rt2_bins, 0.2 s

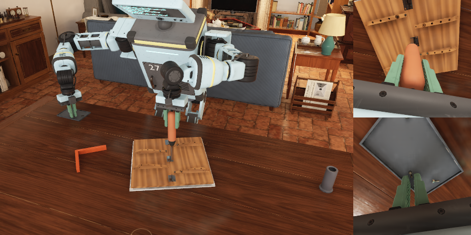R 385 -419 21, 2 4 -100, -86 51 0, 9. L 563 201 194, 1 0 -100, 1 -100 0, 32. Base. Camera 1484 552 784, -82 -29 -50, -34 94 1

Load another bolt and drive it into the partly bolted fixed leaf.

0 128 128 126 128 128 128 233 128 128 128 128 128 128 254 128 128 128
